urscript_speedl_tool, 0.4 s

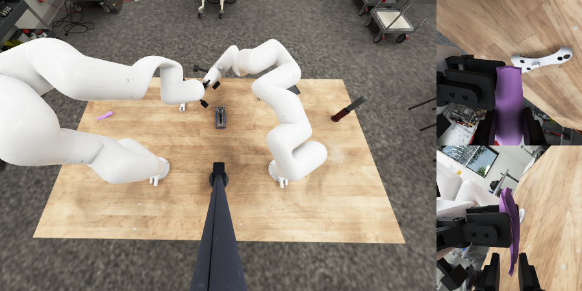R -103 634 559, -61 12 -79, -35 85 40, 20. L -151 601 542, -25 72 65, -68 35 -64, 30. Camera 782, 0 93 36, 100 0 0

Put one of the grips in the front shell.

speedl(in_tool([0.000, 0.000, 0.008, 0.00, 0.00, 0.00]), a=5) # right
rq_move(196) # right
speedl(in_tool([0.000, 0.000, 0.000, 0.00, 0.00, 0.00]), a=5) # left
rq_move(199) # left
